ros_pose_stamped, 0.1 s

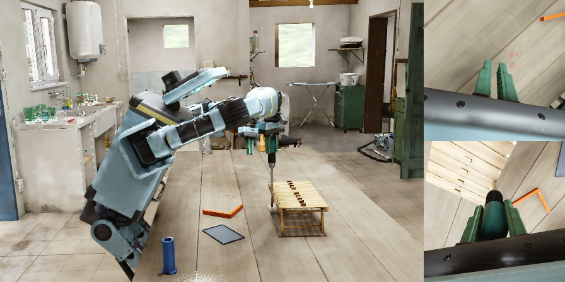R 533 -65 1040, 1 -1 -100, -75 -66 0, 31. L 469 254 959, 0 -34 -94, -77 -60 22, 10. Base. Camera 320 -1681 1416, -2 98 -20, 100 1 -3
right_pose: {position: {x: 0.5335, y: -0.0650, z: 1.0397}, orientation: {x: 0.910, y: -0.415, z: 0.005, w: 0.004}}
right_gripper: {position: 0.0311}
left_pose: {position: {x: 0.4691, y: 0.2535, z: 0.9589}, orientation: {x: 0.893, y: -0.416, z: 0.073, w: 0.156}}
left_gripper: {position: 0.0102}
base: {forward: 0.0000, left: 0.0000, turn_left: 0.000}

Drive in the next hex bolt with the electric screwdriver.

right_pose: {position: {x: 0.5338, y: -0.0639, z: 1.0350}, orientation: {x: 0.910, y: -0.414, z: 0.003, w: 0.003}}
right_gripper: {position: 0.0000}
left_pose: {position: {x: 0.4696, y: 0.2537, z: 0.9590}, orientation: {x: 0.893, y: -0.415, z: 0.073, w: 0.157}}
